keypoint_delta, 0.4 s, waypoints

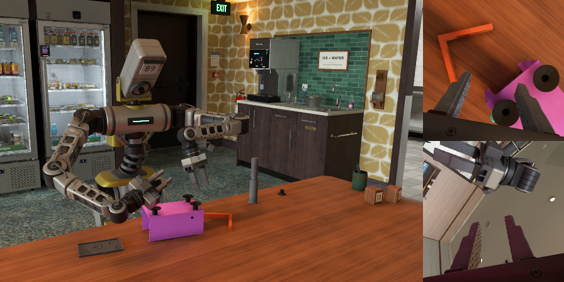R -160 407 1359, 66 -39 64, -73 -55 42, 31. L -31 481 1501, 30 94 -18, -49 -1 -87, 59. Base. Camera 1411, 0 20 98, 100 -2 0

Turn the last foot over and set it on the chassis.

R524468502506538507496547529 L627517520533501522481503528 B500500500
